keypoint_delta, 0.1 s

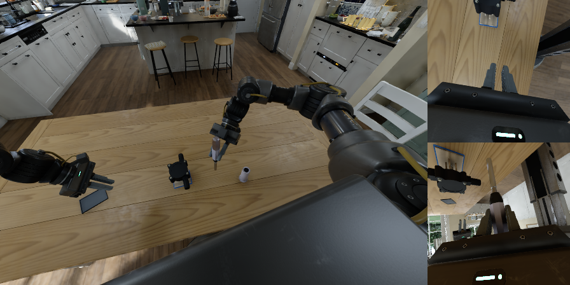R 6 482 316, -41 63 -66, 85 0 -53, 28. L -396 521 211, 49 87 10, 20 0 -98, 14. Base. Camera 1491, 0 78 62, 100 0 0

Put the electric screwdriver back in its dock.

R555501505525500484478500513 L500500500500500500500500500
